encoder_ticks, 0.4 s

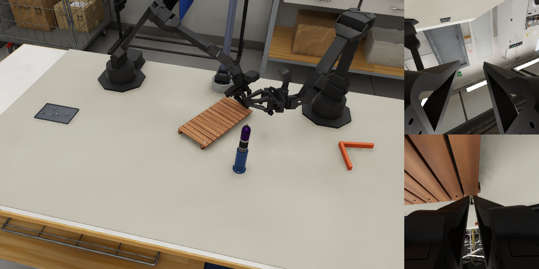R joints 85 37 79 -25 33 -136, 160 133 42, 28 53 -80, -86 51 4, 6. L joints 35 0 141 138 59 10, 333 134 196, 34 -94 1, 91 33 26, 36. Camera 1261 138 887, -72 -12 -69, -21 98 4
3015,2463,2946,1759,2420,500,6,2450,2052,3648,3622,2721,2158,36

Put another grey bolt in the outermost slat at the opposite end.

3015,2461,2944,1762,2423,495,2,2450,2052,3648,3622,2721,2158,36
